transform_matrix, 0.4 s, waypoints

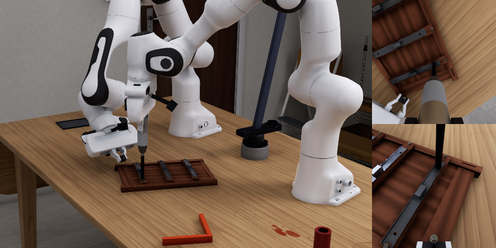R 485 -118 52, -7 76 -64, 99 10 1, 2. L 478 13 206, 0 1 -100, 71 70 0, 32. Camera 1359 1529 774, -54 -78 -31, -83 56 2
right matrix: -0.073 0.995 -0.073 0.485 0.636 0.103 0.765 -0.118 0.768 0.009 -0.640 0.052; gripper: 0.002
left matrix: -0.705 0.709 -0.004 0.478 0.709 0.705 0.005 0.013 0.007 0.000 -1.000 0.206; gripper: 0.032

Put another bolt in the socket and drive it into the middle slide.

right matrix: -0.056 0.996 -0.069 0.485 0.637 0.088 0.766 -0.107 0.769 -0.001 -0.639 0.038; gripper: 0.000
left matrix: -0.705 0.709 -0.011 0.477 0.709 0.705 0.010 0.014 0.015 -0.001 -1.000 0.202; gripper: 0.000
